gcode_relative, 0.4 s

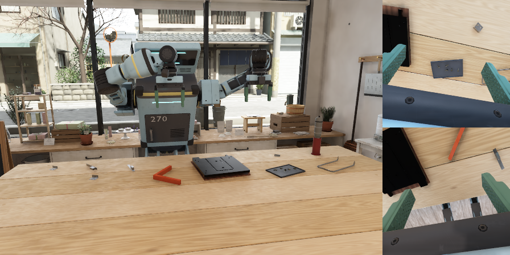R 485 -7 1071, 0 0 -100, -2 -100 0, 97. L 356 446 1070, 0 0 -100, 0 100 0, 110. Base. Camera 1576 -77 1201, -97 14 -21, 15 99 -1

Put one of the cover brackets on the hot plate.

T1 G91 G1 X-17.0 Y-63.3 Z-27.8 A-0.1 B0.1 C-13.3 S78.6
